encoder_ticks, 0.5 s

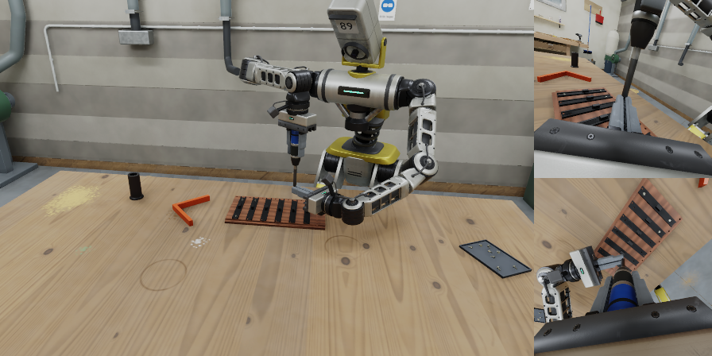R joints 106 17 -96 80 -75 91 78, 479 -41 216, 0 0 -100, -26 -97 0, 32. L joints 50 16 -59 52 -39 76 -101, 482 -33 89, -26 -97 -2, -97 26 0, 2. Torso joints 344. Base. Camera 1491 454 623, -79 -46 -40, -51 86 1
3250,2237,955,2958,1197,3087,2932,32,2622,2231,1382,2634,1606,2916,903,2,344,0,0,2048

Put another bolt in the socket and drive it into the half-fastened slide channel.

3251,2238,956,2960,1196,3086,2933,22,2621,2232,1382,2636,1606,2916,903,9,344,0,0,2048
